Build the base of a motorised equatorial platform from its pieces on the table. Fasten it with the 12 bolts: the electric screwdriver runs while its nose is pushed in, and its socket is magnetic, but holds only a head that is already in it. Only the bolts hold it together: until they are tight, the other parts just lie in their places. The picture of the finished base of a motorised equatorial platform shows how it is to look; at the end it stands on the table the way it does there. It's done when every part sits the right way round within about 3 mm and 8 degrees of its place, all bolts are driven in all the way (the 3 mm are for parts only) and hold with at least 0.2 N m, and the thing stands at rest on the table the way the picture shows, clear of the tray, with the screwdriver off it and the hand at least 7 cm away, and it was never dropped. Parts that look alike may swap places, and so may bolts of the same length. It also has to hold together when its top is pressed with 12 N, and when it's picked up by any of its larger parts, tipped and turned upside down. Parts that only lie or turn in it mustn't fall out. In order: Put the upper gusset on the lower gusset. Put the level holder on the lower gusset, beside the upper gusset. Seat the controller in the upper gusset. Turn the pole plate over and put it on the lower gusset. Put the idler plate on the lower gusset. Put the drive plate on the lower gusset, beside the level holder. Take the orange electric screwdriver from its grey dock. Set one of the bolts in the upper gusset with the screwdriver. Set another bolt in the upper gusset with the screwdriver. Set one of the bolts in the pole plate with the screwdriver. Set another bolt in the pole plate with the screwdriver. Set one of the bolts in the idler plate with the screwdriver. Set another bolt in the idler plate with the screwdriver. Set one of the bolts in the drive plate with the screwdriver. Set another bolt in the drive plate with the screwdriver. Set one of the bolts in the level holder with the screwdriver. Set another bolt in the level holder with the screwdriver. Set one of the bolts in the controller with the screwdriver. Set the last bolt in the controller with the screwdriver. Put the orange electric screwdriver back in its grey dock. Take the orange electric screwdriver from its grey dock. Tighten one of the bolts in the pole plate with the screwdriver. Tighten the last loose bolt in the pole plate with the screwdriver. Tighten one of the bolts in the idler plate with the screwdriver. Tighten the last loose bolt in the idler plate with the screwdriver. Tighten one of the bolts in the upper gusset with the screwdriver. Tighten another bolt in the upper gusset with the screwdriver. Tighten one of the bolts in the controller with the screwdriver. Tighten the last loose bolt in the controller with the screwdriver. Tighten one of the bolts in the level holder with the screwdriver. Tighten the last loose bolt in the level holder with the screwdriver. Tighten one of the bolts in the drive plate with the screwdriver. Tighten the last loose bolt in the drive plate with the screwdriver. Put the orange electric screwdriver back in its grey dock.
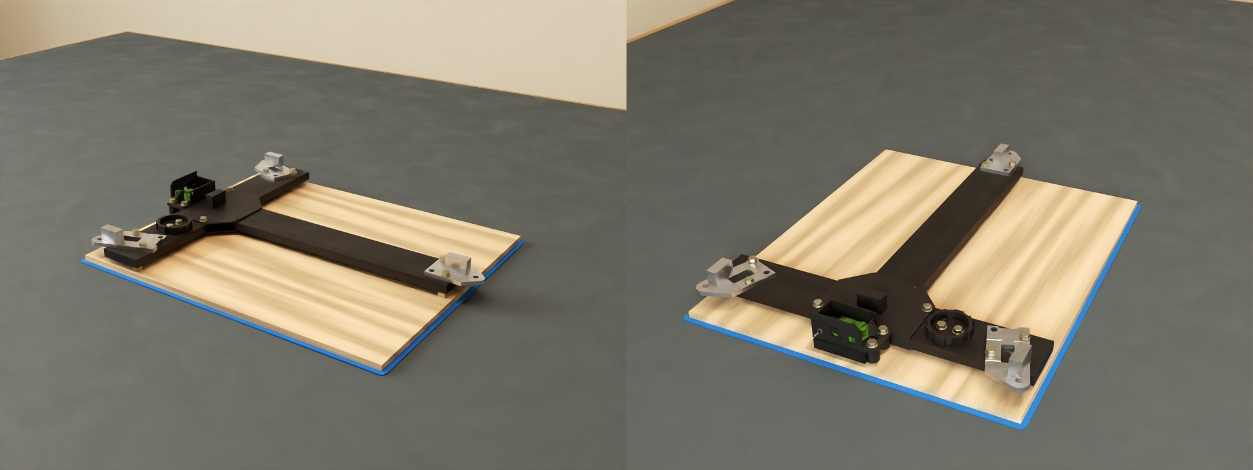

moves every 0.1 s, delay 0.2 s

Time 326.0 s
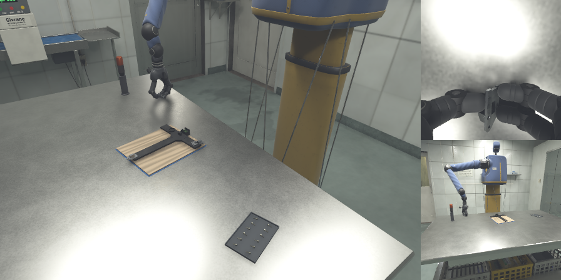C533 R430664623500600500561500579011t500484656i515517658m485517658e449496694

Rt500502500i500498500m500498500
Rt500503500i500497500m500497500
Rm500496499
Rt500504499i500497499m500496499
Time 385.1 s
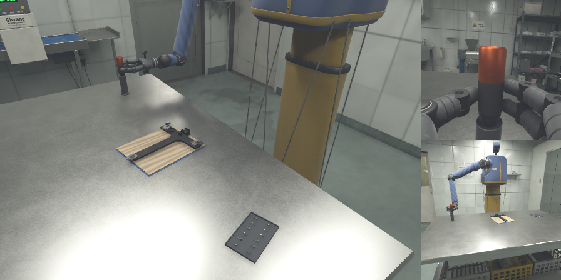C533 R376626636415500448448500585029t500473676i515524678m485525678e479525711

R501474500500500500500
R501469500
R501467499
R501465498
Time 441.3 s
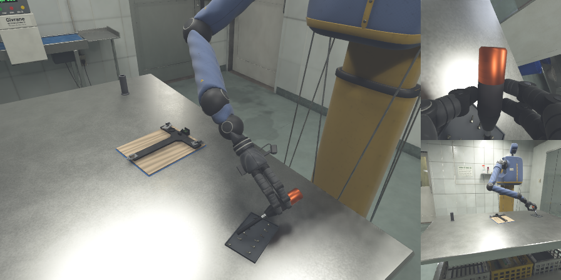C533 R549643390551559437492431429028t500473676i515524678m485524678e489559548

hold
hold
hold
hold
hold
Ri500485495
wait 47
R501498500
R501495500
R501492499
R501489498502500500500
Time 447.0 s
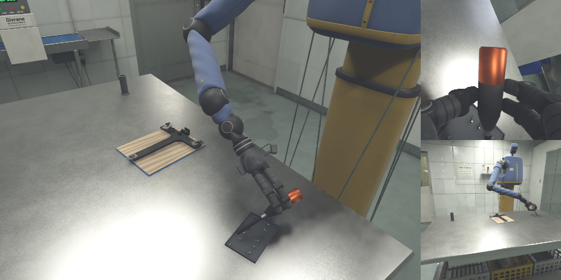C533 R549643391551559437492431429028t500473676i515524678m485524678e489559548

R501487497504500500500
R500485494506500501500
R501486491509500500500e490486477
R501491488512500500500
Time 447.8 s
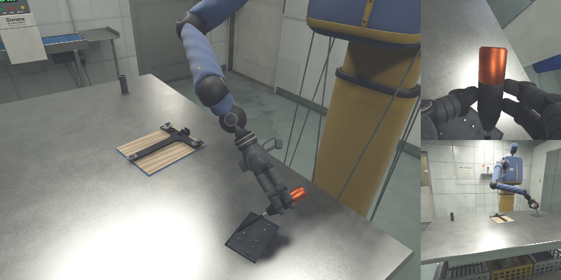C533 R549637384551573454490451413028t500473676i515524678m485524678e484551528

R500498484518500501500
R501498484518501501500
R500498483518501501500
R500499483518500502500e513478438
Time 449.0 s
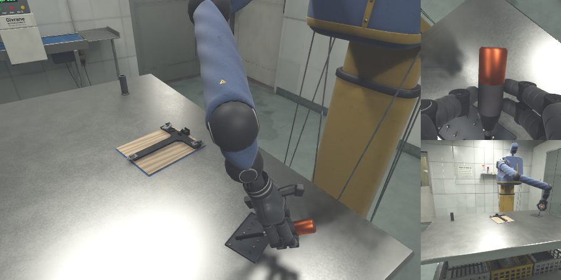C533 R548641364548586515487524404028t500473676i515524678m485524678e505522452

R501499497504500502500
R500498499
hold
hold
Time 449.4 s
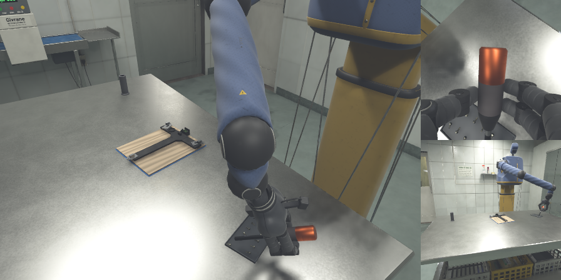C533 R548641362547586521486531406028t500473676i515524678m485524678e512518443

hold
hold
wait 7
Rt500520493
hold
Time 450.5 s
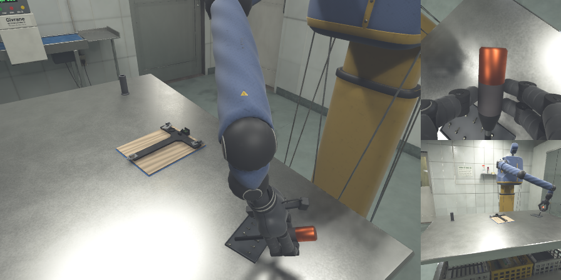C533 R548641362546586521486531406028t500473676i515524678m485524678e513518442

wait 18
Ri500484494
Re506497493
R499500499e509496491
R496503498e512495488
R496505497e513498488
R498506497e513500489
R500504498
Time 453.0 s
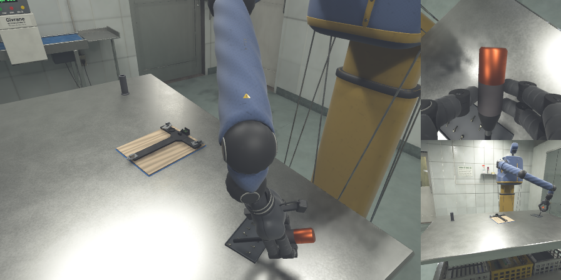C533 R546643362547586521486531406028t500473676i515524678m485524678e515517441

R499502500e508498493
R499500502
Re503496495
hold
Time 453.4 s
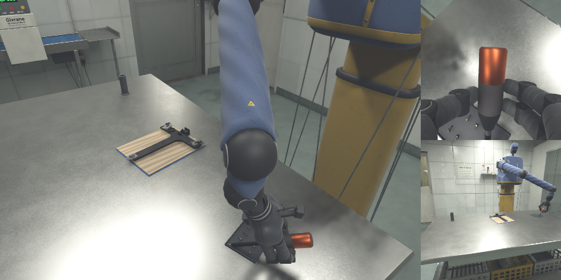C533 R546645361547586521486531406028t500473676i515524678m485524678e517516438

hold
R500498501
hold
hold
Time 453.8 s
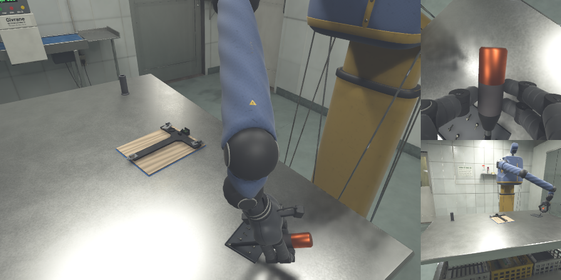C533 R545645361546586521486531406028t500473676i515524678m485524678e517515438

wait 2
R500497502
R499498502
hold
R500500501
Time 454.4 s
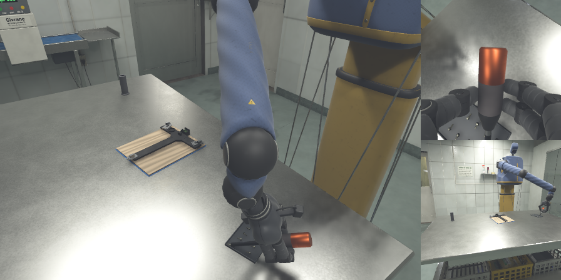C533 R545645361546586521486531406028t500473676i515524678m485524678e516515438

R499500501
R499500502
R501498501
hold
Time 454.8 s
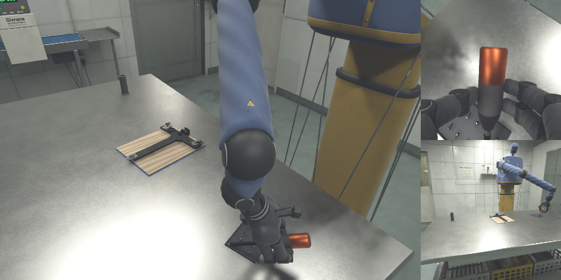C533 R545646361547586521486531406028t500473676i515524678m485524678e517515438

hold
hold
hold
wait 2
Rt500519493
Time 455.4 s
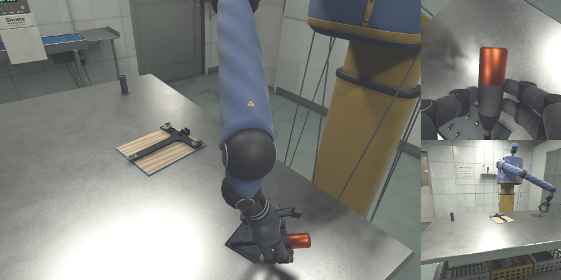C533 R545646361546586521486531406028t500473676i515524678m485524678e517515438

hold
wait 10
R501499502
R501501503496501502500
R501501504492503504500
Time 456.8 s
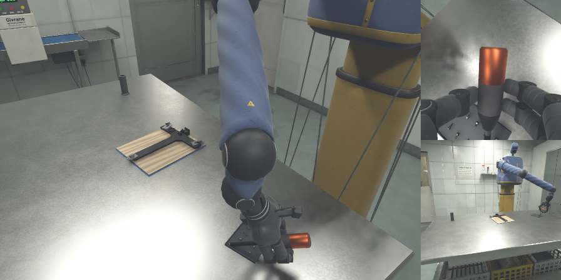C533 R545646361546586521486531406028t500473676i515524678m485524678e517515438

R500499505488505504500
R499498504485507504500
R499497504484508504500
R500497504484508504500
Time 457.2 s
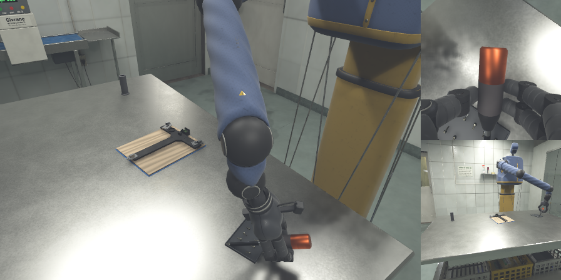C533 R545647362542590507480517404028t500473676i515524678m485524678e499517455

R501498503484508504500
R501499502484508504500
R501499503484508504500e480515544
R501499504484508504500
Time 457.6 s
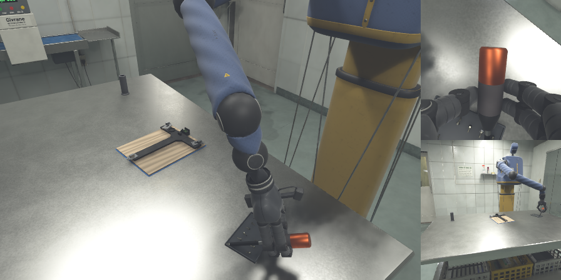C533 R545646362535592482468493405028t500473676i515524678m485524678e487523475

R502499503483508505500
R502499503483507505500
R502499503484507504500
R502500502484508504500e498521536
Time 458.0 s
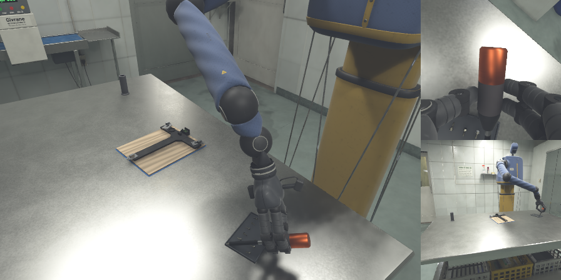C533 R545646362526588460460472413028t500473676i515524678m485524678e482528489

R503500502484508504500
R503500502483508505500
R503501502483508505500
R503500502484507505500e509526525
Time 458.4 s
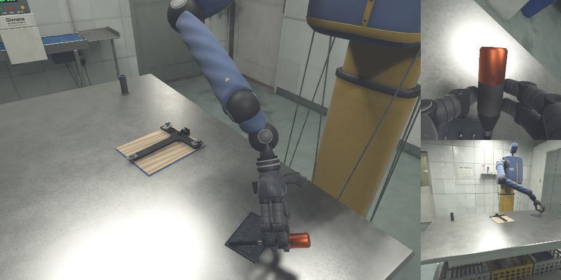C533 R545646362515578439454451426028t500473676i515524678m485524678e481536503

R503500502484508505500
R503500502484508504500
R503500502486506504500
R502499502490504503500t500520493e510515506
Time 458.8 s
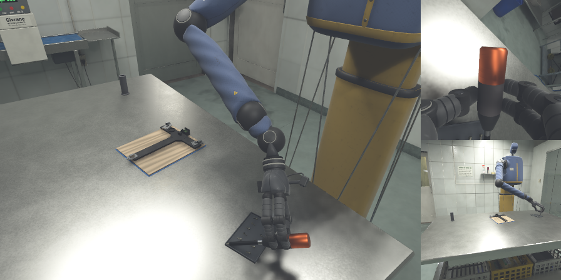C533 R545646362502562422451433445028t500473676i515524678m485524678e485548514

R502499500498501500500
R501499499506497498500
R501498499510495497500i500485495
R500497499512494496500
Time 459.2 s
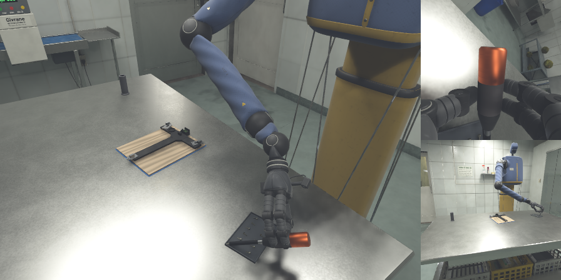C533 R545646363496553415450425456028t500473676i515523677m485523678e488553517

R500496498514493496500
R500497499514493496500e489475479
R500497499512494496500
R500497500510496497500
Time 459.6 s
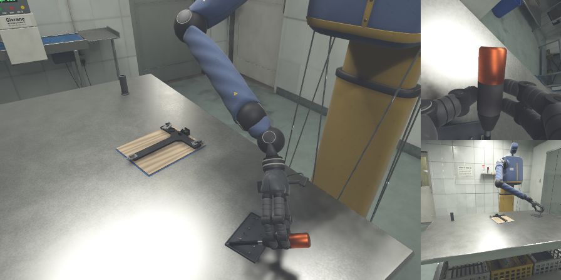C533 R545646362507567426451438438028t500473676i515523678m485523678e482543511

R501496500
R502494500502499500500
R506493501
R509492502
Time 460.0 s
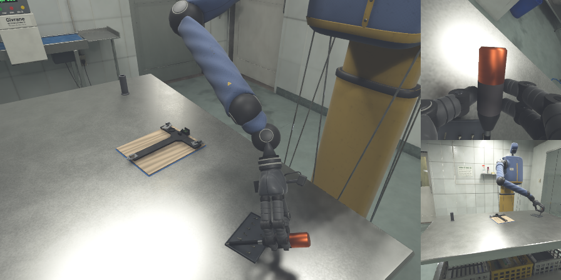C533 R545646363513574434452447430028t500473676i515523678m485523678e481539507

R512493503
R513495504e500499498
R511496504
R507497502
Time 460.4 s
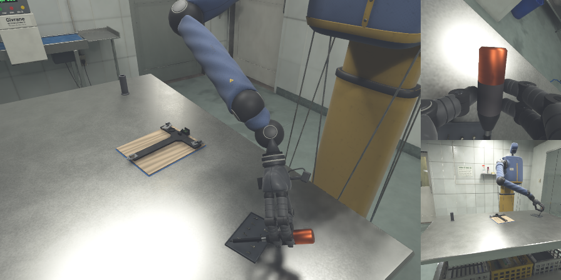C533 R548644363513575435453447430028t500473676i515523678m485523678e481539507

hold
hold
R501498500
hold
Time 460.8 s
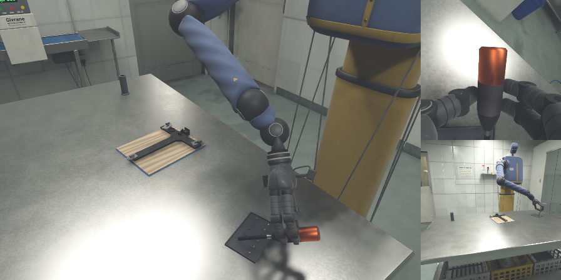C533 R551643365513575435453447430028t500473676i515523678m485523678e481539507

hold
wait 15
Rm500484495
hold
hold
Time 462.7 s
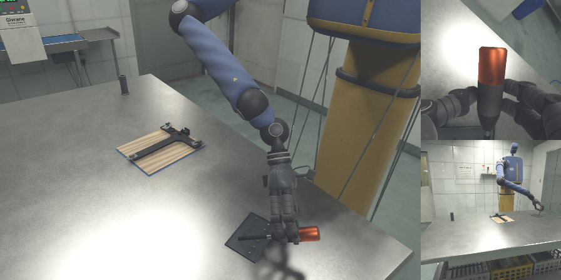C533 R551643365513575435453447430028t500473676i515523678m485523678e481539507

hold
hold
hold
hold
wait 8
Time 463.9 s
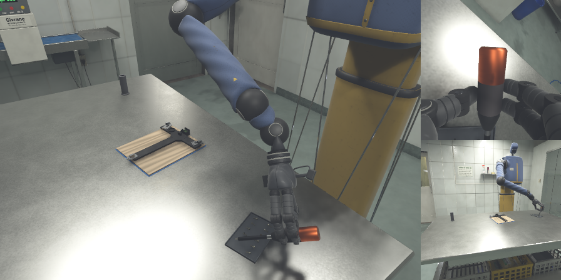C533 R551643365513575435453447430028t500473676i515523678m485523678e481539507

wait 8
Rt500521492
hold
hold
hold
hold
hold
hold
hold
R501496500
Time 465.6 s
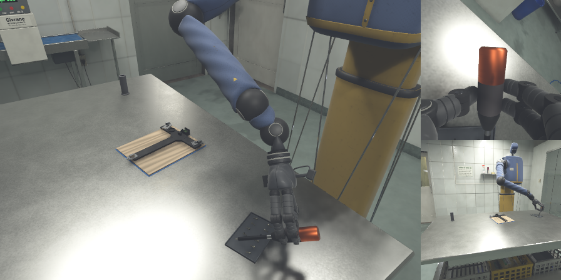C533 R551643365513575435453447430028t500473676i515523678m485523678e481539507

R502492500
R502487501
R501482501
R498478505500501499500e491489506
R496476510499502499500
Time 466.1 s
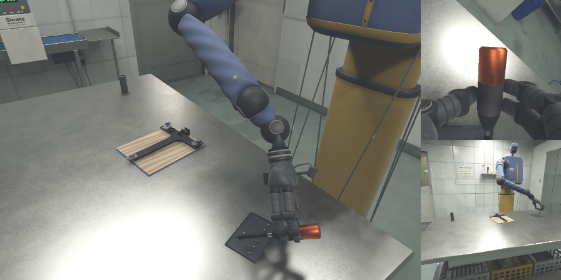C533 R551640365513575435453447430028t500473676i515523678m485523678e480538507

R491479518497503498500
R488482525496504496500e489495537
R483486533495506495500
R480489539494507495500e492500558
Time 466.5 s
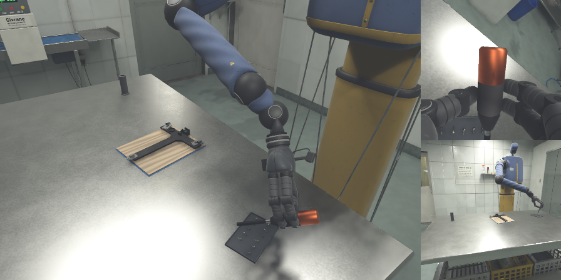C533 R548631369512573433450446432028t500473676i515523678m485523678e476534514

R479492542494508495500
R478490541494508494500e497500563
R480492542494507494500
R479492543493507494500e502497563
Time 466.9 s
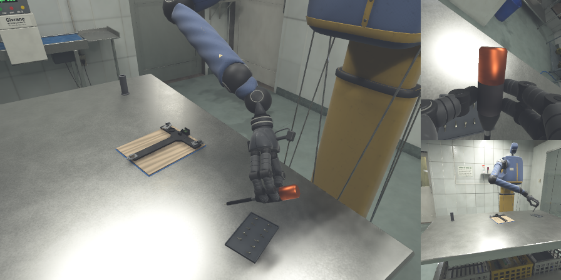C533 R538626388510566425437446444028t500473676i515523678m485523678e472534544

R479493544493507494500
R479492543493507493500e507493561
R480492542493506493500
R479492542493506493500e511490556
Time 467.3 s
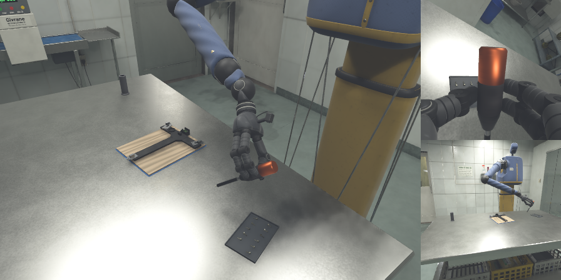C533 R528622407507558419427448456028t500473676i515523678m485523678e474532571

R481492542493506493500
R481491542493507494500e513486551
R480491542493506493500
R480491541493505493500
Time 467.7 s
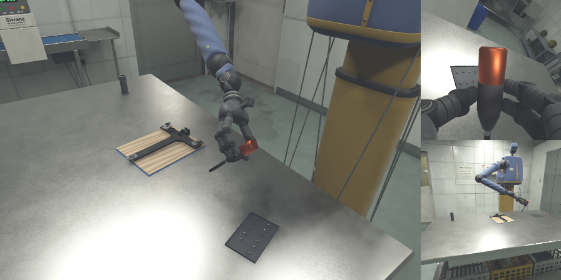C533 R520619423506550413419452467028t500473676i515523678m485523678e478529589

R480492540493505493500e514484542
R481491539493505492500
R479492540493505492500
R478493541493505492500e514482533
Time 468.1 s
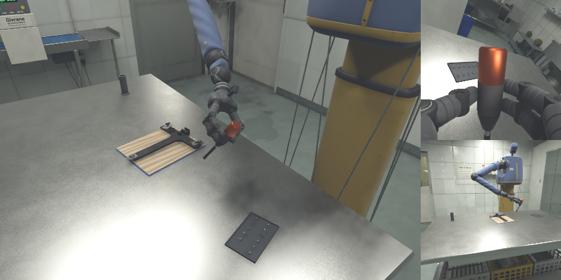C533 R511615441503540409412458479028t500473676i515523678m485523678e484522609

R478494542492505492500
R479494543492504492500
R480495543493504492500
R479496541493504493500e512487521
